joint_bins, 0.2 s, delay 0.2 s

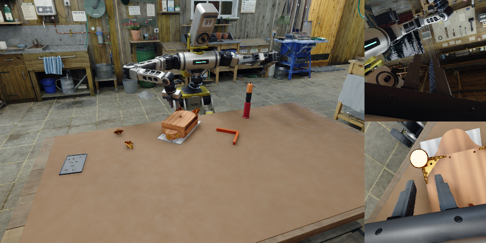R joints 82 68 -84 112 -73 91 -94, 346 -252 879, -26 24 -94, 66 75 1, 31. L joints 66 76 -52 109 -12 71 79, 350 179 1128, -15 -98 -9, 85 -18 49, 15. Torso joints 340. Base. Camera 1609 -569 1407, -86 25 -44, 28 96 0

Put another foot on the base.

132 129 131 128 132 133 130 131 128 128 128 128 128 128 128 35 128 128 128 128
